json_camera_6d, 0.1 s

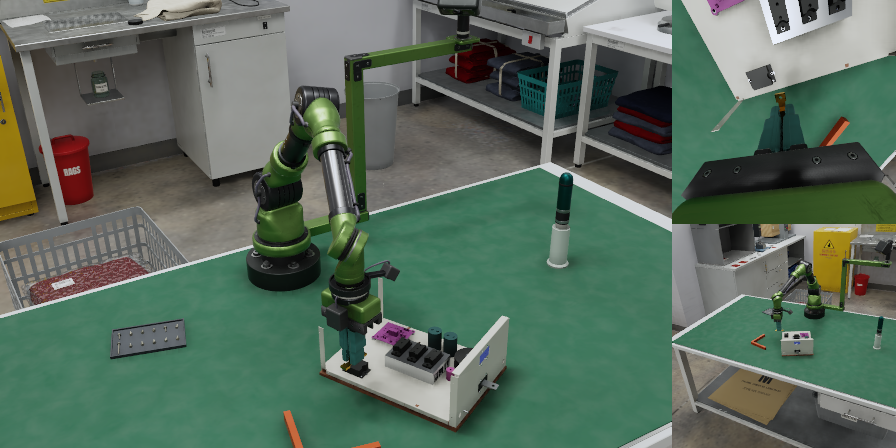R 30 226 1326, 5 88 46, 74 28 -61, 7. Camera 905, -4 -89 -46
{"arm": {"position": [0.030, 0.226, 1.326], "rotation": [0.667, -0.375, 0.644, 0.743, 0.278, -0.609], "gripper": 0.007}}

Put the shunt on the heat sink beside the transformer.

{"arm": {"position": [0.047, 0.225, 1.327], "rotation": [0.535, -0.416, 0.735, 0.843, 0.214, -0.493], "gripper": 0.006}}
